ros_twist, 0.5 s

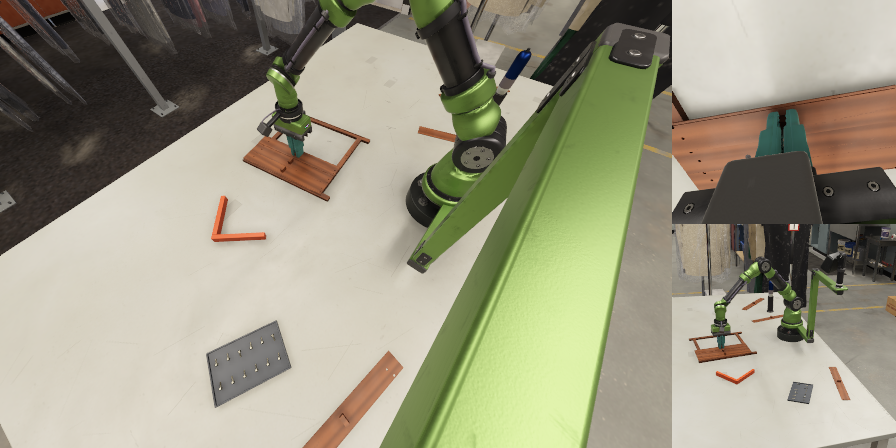R 430 93 26, 1 0 -100, -99 -12 -1, 7. Camera 19 448 528, 28 -38 -88, -80 -59 0

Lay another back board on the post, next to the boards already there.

twist: {linear: {x: -0.001, y: 0.000, z: -0.007}, angular: {x: 0.00, y: 0.00, z: 0.00}}
gripper: {position: 0.000}
